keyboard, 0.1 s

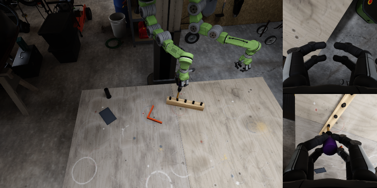R 229 1012 803, -1 100 -2, 38 -2 -93, 6, tips 20 -11 145, 18 11 145, -18 10 145, -18 -13 145. L 797 1149 1060, 0 100 1, -54 -1 84, 16, tips 18 16 131, 18 -16 131, -18 -16 131, -18 16 131. Base. Camera 1286, -5 81 58, 100 7 0

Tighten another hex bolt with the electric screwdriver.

R> r1 x6 L> x1
